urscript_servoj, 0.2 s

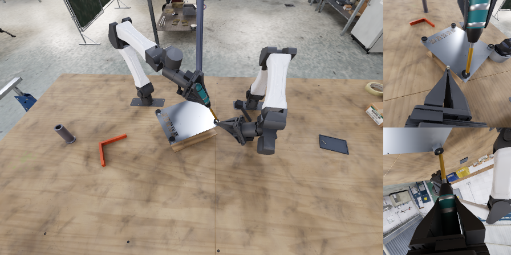R joints 52 -17 122 9 74 5, 262 41 217, 32 86 -39, -89 42 19, 33. L joints 5 20 103 75 32 62, 332 108 154, -24 -83 -50, -93 34 -12, 2. Camera 806 51 719, -62 -8 -78, -8 100 -4
servoj([0.9049, -0.3005, 2.1299, 0.1556, 1.2854, 0.0831]) # right
rq_move(143) # right
servoj([0.0940, 0.3437, 1.7980, 1.3053, 0.5506, 1.0808]) # left
rq_move(249) # left

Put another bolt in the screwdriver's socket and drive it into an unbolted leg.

servoj([0.8928, -0.3156, 2.1196, 0.1779, 1.2591, 0.0752]) # right
rq_move(177) # right
servoj([0.0987, 0.3437, 1.7960, 1.3044, 0.5506, 1.0894]) # left
rq_move(255) # left
